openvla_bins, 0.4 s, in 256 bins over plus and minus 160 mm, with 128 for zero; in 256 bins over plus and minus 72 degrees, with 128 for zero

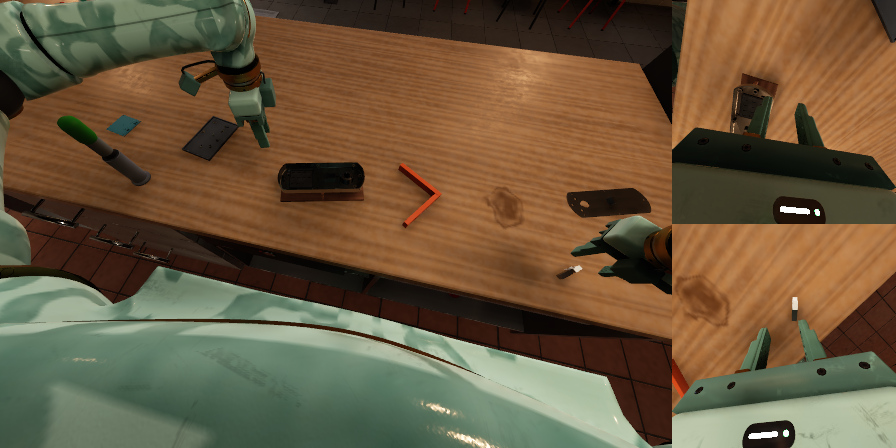R 482 69 417, 21 25 94, 66 67 -33, 41. L -159 -197 494, -1 41 91, -11 -91 41, 33. Base. Camera 506, 0 -41 -91

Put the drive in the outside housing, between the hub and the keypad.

127 149 145 132 138 146 85 128 128 128 128 128 128 77 128 128 128
